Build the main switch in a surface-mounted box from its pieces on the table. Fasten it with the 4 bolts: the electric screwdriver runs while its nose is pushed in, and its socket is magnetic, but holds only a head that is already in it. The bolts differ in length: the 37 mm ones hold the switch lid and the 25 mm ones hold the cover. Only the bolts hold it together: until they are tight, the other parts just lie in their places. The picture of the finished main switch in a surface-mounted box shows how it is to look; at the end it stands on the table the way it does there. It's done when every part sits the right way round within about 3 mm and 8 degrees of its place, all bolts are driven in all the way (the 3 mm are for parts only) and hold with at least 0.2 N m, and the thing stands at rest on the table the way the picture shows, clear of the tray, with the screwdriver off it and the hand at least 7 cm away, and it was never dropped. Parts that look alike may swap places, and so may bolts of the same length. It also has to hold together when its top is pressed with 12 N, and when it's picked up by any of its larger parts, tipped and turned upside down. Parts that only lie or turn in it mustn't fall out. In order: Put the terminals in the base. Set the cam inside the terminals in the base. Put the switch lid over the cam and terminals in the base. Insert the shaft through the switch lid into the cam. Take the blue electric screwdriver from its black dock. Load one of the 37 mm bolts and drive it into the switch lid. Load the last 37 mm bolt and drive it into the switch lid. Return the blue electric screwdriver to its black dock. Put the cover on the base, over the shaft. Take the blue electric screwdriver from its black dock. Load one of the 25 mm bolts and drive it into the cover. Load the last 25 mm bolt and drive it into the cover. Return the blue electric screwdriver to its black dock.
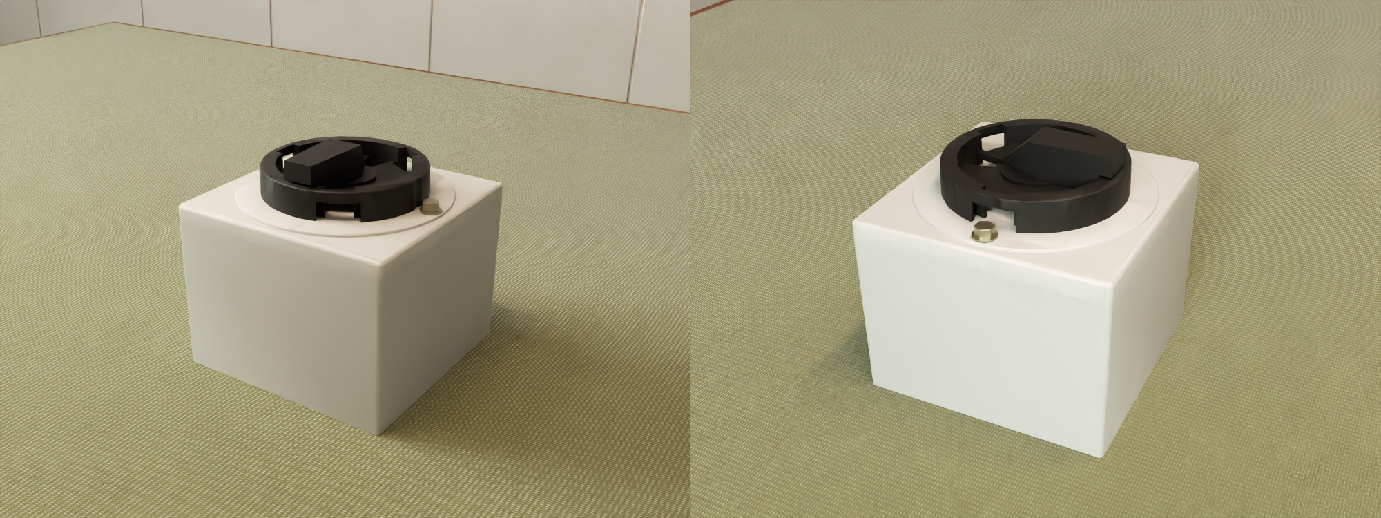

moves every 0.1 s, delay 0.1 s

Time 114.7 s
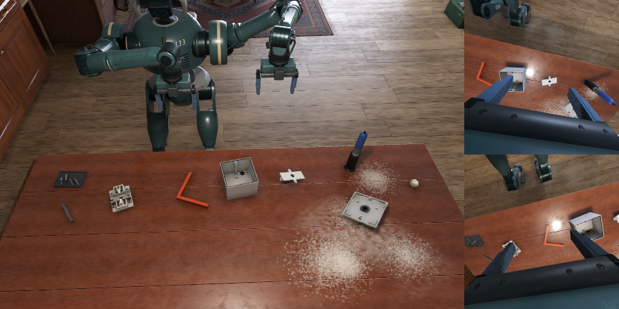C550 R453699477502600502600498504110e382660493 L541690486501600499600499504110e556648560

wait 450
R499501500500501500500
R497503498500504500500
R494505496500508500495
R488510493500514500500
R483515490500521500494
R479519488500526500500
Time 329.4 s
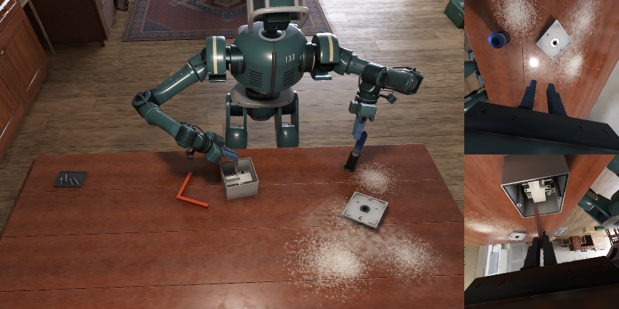C550 R507731446571568518473503596007e419710495 L607707449491594466487465407022e666692506

R501528500
R499521500
R499512500
R499505500
hold
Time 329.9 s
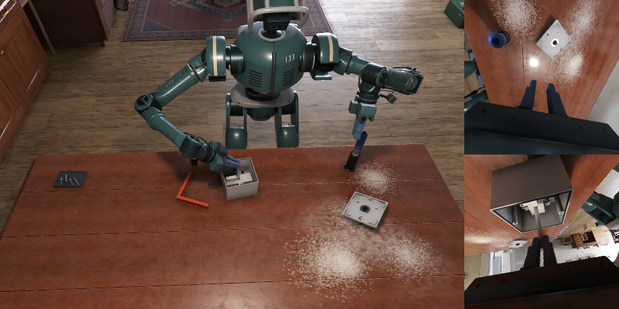C550 R508743447572567520475498597007e420714496 L607707449491594466487465407022e666692506

R500500500
hold
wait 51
R500501500501501499500
R500504500
R499505500500500499500
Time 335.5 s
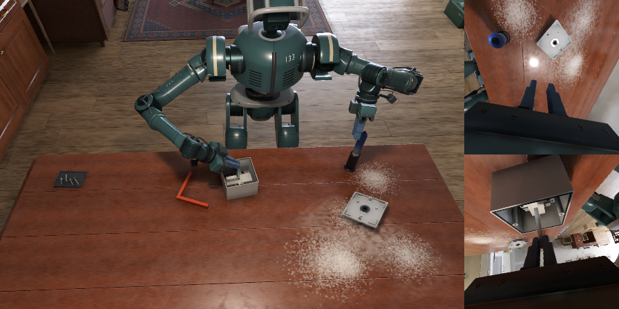C550 R508744447572567520476498597007e420714496 L607707449491594466487465407022e666692506

R500504500
R500503500
R500503500
hold
hold
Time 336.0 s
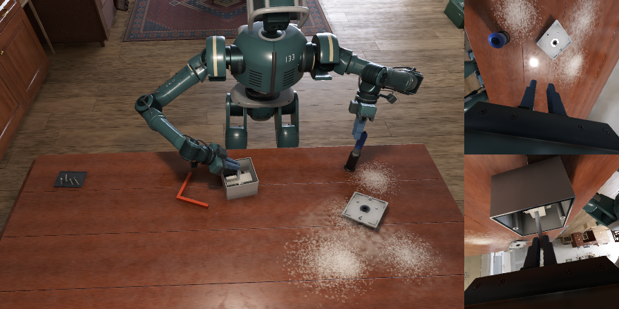C550 R508746447573566520476498597007e420715497 L607707449491594466487465407022e666692506

hold
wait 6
R500502500
R500504500
R501506500
R501506500
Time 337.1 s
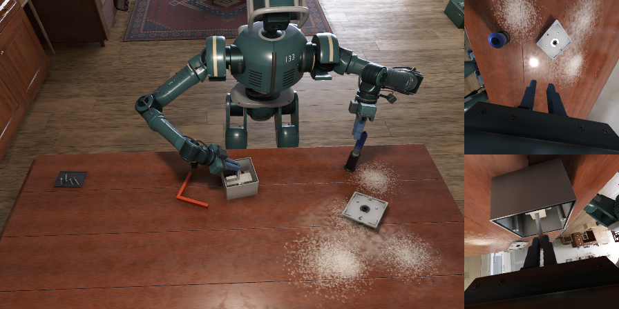C550 R508747447573566520476498597007e420715497 L607707449491594466487465407022e666692506

R500505500
R500505500
R500505500
R500505500
R500504500
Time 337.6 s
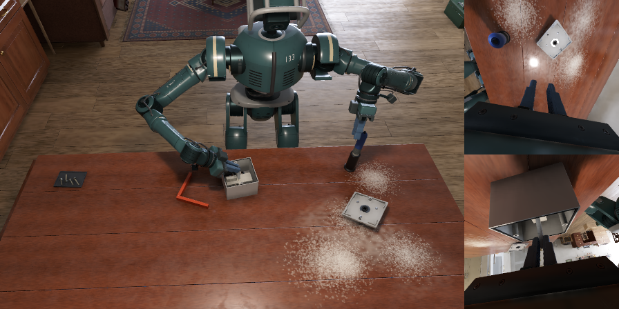C550 R508750447573566520475498597007e421716497 L607707449491594466487465407022e666692506

R500504500
hold
hold
hold
hold
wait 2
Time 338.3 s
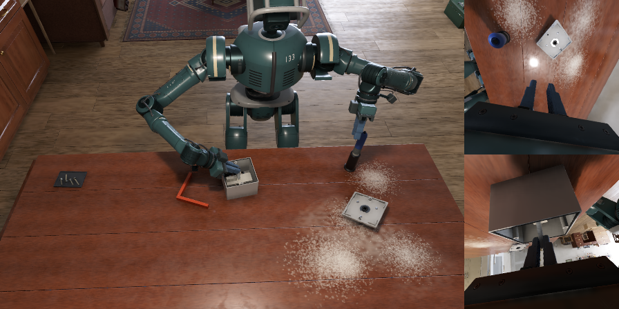C550 R508751447573566520476498597007e421717497 L607707449491594466487465407022e666692506

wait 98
R500501500500500500514
R500501500500500500512
hold
hold
hold
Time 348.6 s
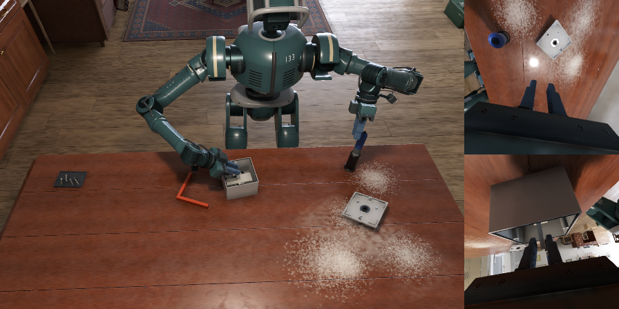C550 R508752447573566520476498597019e421717498 L607707449491594466487465407022e666692506

R499496500
R497491499
R493483498
R489474497
R488475498
